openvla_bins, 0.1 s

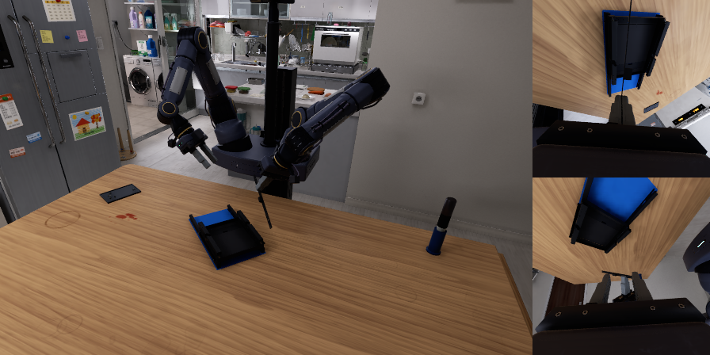R -198 -54 1095, 64 76 10, 37 -41 83, 38. L -21 32 1066, -55 63 54, -79 -19 -58, 0. Base. Camera 723, 3 -89 -46

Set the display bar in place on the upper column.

128 128 128 128 128 128 89 121 119 133 113 142 150 1 128 128 128
